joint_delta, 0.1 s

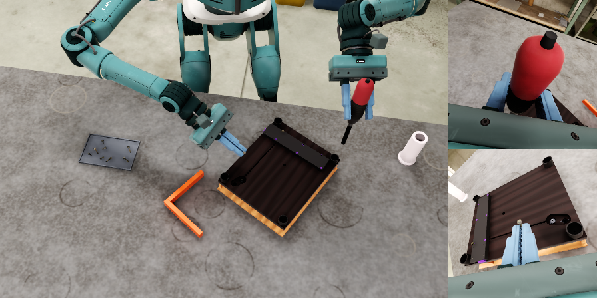R joints 77 42 -83 98 -98 31 17, 572 -39 863, 47 71 -53, 70 -66 -27, 2. L joints 97 45 -74 98 -127 69 50, 635 197 1068, 86 -8 -50, -9 -100 -1, 34. Torso joints 260. Base. Camera 1181 -144 1830, -54 6 -84, 10 100 0

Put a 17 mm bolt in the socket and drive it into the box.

R460423534419609433286498 L510436494469491501510476 T499 B500500500
